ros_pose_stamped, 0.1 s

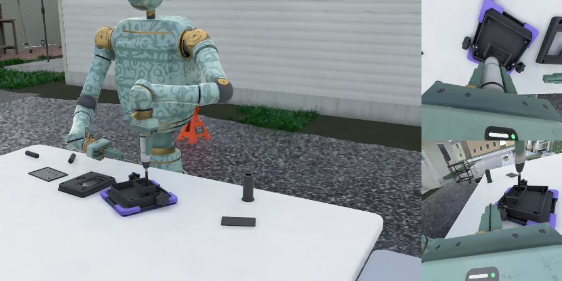R 373 71 121, -17 97 -19, 98 17 0, 2. L 455 264 196, 1 0 -100, -26 -97 0, 34. Base. Camera 1780 1328 742, -82 -49 -29, -51 86 -1
right_pose: {position: {x: 0.3728, y: 0.0714, z: 0.1206}, orientation: {x: -0.497, y: -0.590, z: -0.407, w: 0.489}}
right_gripper: {position: 0.0016}
left_pose: {position: {x: 0.4550, y: 0.2641, z: 0.1958}, orientation: {x: -0.991, y: 0.131, z: -0.004, w: 0.001}}
left_gripper: {position: 0.0339}
base: {forward: 0.0000, left: 0.0000, turn_left: 0.000}

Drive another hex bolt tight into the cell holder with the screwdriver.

right_pose: {position: {x: 0.3730, y: 0.0717, z: 0.1211}, orientation: {x: -0.497, y: -0.591, z: -0.406, w: 0.488}}
right_gripper: {position: 0.0000}
left_pose: {position: {x: 0.4543, y: 0.2642, z: 0.1936}, orientation: {x: -0.991, y: 0.131, z: -0.001, w: 0.001}}
left_gripper: {position: 0.0000}
base: {forward: 0.0000, left: -0.0001, turn_left: 0.000}
